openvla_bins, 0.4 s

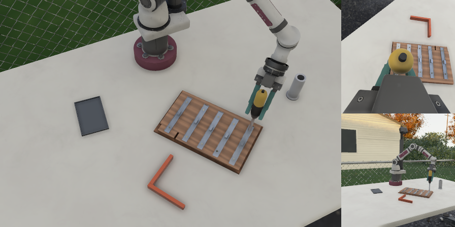R 262 -2 1119, -30 88 38, -87 -42 28, 33. Camera 1071, 0 -56 -83

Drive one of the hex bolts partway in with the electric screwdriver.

130 125 128 123 125 129 0
